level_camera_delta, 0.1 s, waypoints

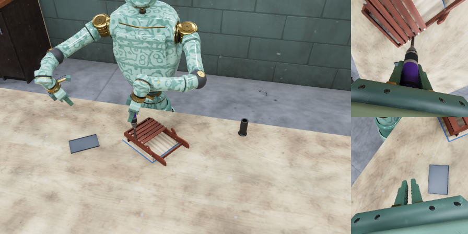R -549 1023 1327, 34 91 26, 60 0 -80, 9. L -219 1006 1189, -35 94 3, -9 -1 -100, 31. Base. Camera 1214, 0 65 76, 100 0 0

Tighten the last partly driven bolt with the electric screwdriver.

R500500500500500499501 L501495500500504500469 B500500500
